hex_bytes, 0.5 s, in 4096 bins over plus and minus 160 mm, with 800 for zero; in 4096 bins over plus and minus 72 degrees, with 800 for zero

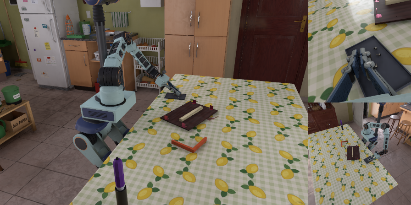R 158 702 1615, 74 50 -45, -52 0 -86, 5. Base. Camera 726, -1 43 90, 100 3 0

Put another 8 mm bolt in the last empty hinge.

9CB87279B80775F917FFF800800800
